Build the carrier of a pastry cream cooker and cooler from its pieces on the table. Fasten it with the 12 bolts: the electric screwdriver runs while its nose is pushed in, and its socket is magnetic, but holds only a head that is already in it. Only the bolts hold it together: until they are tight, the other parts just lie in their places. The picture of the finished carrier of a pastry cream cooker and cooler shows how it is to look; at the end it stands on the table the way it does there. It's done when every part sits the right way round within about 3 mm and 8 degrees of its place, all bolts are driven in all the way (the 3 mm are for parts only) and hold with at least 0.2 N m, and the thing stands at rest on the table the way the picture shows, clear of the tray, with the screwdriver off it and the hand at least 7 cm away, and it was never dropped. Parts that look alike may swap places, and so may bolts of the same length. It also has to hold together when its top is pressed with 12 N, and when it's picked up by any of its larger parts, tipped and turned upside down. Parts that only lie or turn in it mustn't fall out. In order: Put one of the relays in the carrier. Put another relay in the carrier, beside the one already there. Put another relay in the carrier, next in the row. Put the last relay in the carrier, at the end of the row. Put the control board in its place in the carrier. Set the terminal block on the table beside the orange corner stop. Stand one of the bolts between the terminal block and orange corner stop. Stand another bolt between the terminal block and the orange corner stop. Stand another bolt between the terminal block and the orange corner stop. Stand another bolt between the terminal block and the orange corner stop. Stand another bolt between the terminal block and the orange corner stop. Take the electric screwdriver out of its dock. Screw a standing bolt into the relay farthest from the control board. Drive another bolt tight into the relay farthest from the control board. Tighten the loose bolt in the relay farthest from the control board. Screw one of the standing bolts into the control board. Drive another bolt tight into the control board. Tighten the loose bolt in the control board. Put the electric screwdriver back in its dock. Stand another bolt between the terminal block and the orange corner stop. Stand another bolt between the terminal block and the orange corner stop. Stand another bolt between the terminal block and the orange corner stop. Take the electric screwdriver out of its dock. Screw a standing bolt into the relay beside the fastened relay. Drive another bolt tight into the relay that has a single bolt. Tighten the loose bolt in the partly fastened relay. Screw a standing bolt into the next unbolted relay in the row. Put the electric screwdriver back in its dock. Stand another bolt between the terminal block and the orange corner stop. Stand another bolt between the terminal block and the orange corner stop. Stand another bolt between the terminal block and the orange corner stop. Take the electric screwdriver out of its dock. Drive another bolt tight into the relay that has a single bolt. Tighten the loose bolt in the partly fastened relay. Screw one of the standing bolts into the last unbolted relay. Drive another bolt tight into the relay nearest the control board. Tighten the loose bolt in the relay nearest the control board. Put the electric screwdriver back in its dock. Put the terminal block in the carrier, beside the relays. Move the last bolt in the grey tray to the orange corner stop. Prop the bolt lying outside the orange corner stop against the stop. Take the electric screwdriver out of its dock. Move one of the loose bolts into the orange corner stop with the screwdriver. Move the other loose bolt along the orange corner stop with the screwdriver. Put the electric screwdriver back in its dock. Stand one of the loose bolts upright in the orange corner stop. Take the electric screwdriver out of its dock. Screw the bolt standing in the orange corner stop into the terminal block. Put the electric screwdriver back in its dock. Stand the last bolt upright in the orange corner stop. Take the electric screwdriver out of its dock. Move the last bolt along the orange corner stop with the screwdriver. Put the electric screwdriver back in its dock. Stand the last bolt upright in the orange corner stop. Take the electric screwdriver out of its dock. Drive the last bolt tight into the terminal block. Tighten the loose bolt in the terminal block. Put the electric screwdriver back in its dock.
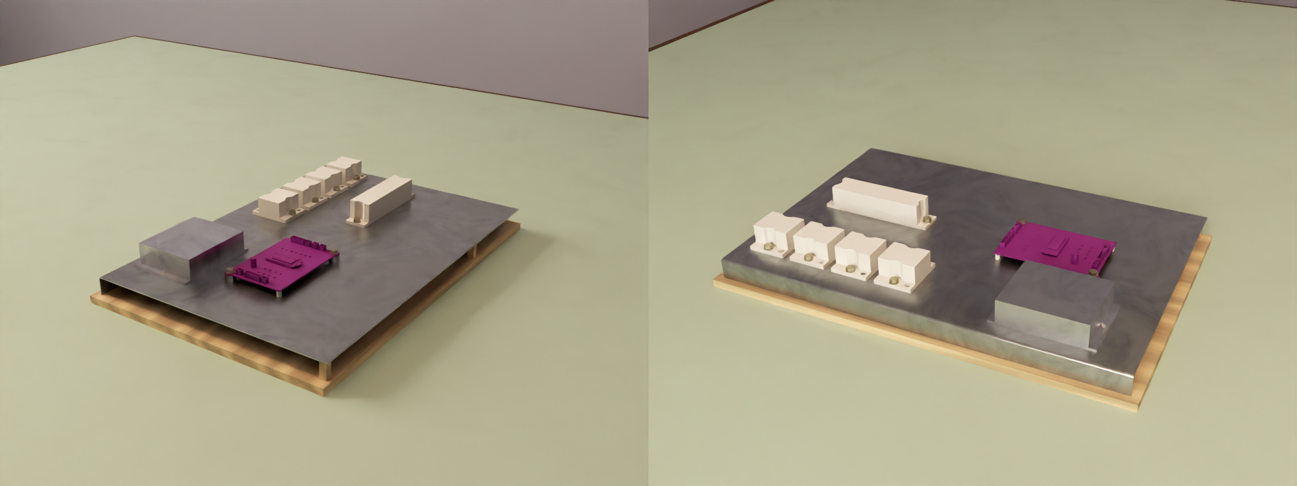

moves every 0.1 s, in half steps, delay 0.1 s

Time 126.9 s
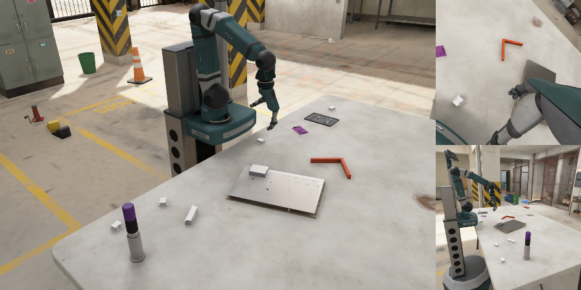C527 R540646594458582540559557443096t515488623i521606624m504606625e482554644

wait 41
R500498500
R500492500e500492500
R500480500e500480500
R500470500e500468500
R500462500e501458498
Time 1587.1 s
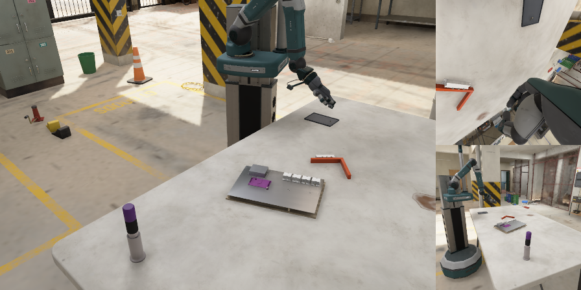C527 R610645610516530406577556531003t517534607i518560608m506544574e567524663

R463500471500510500500 B511500455
R454500468500512500500 B515499443
R454500474500512500500 B517499435
R459500480500510500500 B518499432
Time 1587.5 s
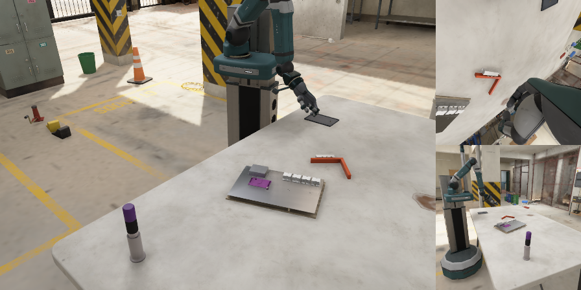C527 R579645588493530405582556512003t517534607i518560608m506544574e551524650

R472498489500506500500 B518499432
B517499437
R503500501 B514499446
R521500505500496500500 B511499458
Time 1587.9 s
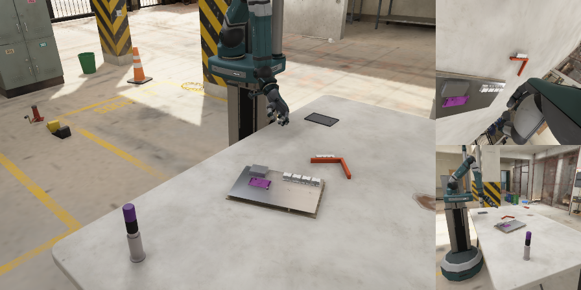C527 R550645575474531408583556495003t517534607i518560608m506544574e536524642

R537500510500492500500 B507500473
R551498513500488500500 B504500489
R554498513500488500500 B504500499
R547500510500490500500 B510500502
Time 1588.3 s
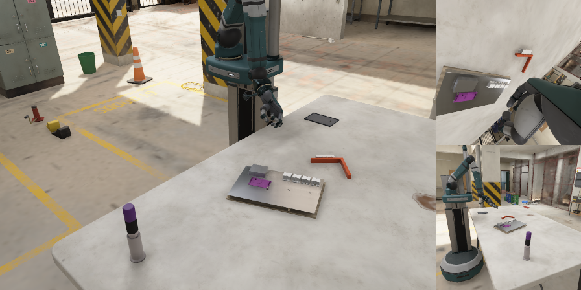C527 R549645574475531408583556496003t517534607i518560608m506544574e532524640

R529502507500492500500 B517500501
R513502503 B525500500
B532500500
B538500501
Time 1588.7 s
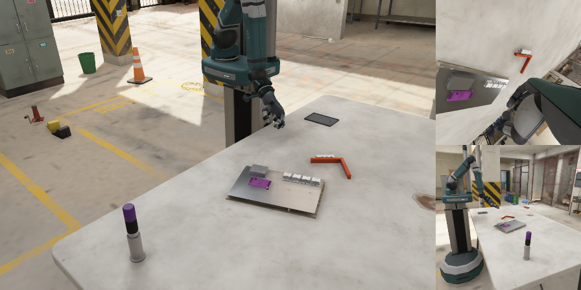C527 R547645569478531407583556499003t517534607i518560608m506544574e529524636

B543500501
B549500500
B555500500
B560500500
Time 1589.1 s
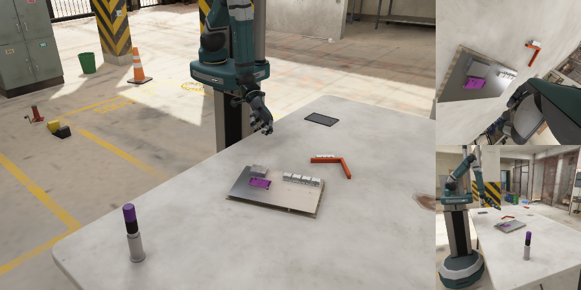C527 R531645553478531407583556499003t517534607i518560608m506544574e511524619

R499500498 B563500500
B565500500
B569500500
B571500500
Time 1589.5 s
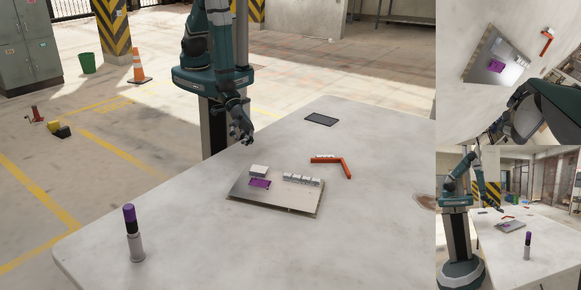C527 R510645534478531407583556499003t517534607i518560608m506544574e490524600

B572500500
B571500501
B571500501
B570500500
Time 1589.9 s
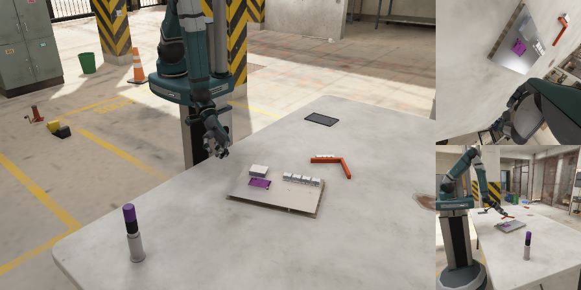C527 R487645512478531407583556499003t517534607i518560608m506544574e468524579

B569500500
B565500500
B562500500
B558500500
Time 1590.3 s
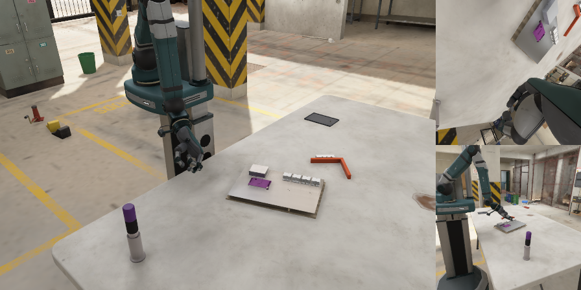C527 R466645492478531407583556499003t517534607i518560608m506544574e447524559

B554500500
B549500500
B543500500
B536500500
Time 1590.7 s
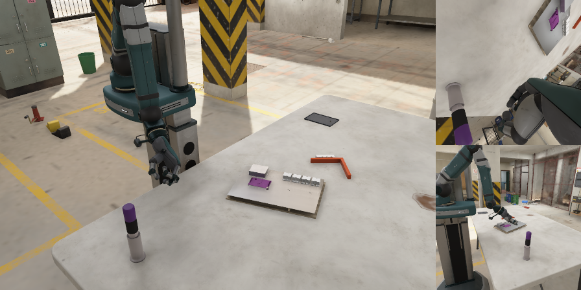C527 R450645477478531407583556499003t517534607i518560608m506544574e431524544

B530500500
B523500500
B516500501
B509500500
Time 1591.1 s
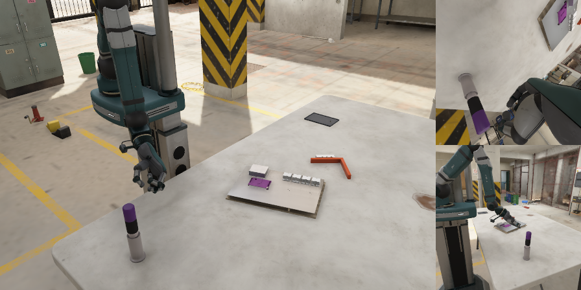C527 R442645470479531407583556499003t517534607i518560608m506544574e423524537

hold
hold
hold
hold
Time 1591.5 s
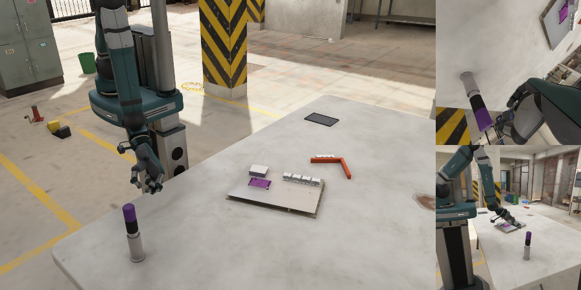C527 R442645470478531407583556499003t517534607i518560608m506544574e423524536

hold
hold
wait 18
Rt500499501i499502501
Rt500488510i498515506m499503511
